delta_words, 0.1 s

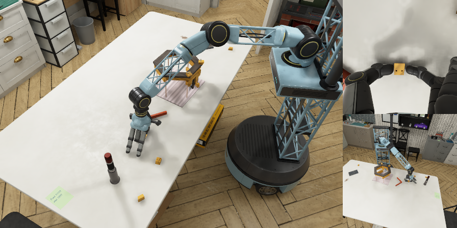R -150 1149 898, -2 100 -4, -34 -5 -94, 29, tips 0 -27 158, 30 124 157, 0 25 160, -30 122 159. Base. Camera 1154, 0 73 68, 100 0 0

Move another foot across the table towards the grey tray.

R down 2 near 1 tipaway 0 close 7t500502500i500500501m500495500r500503497 B500500500
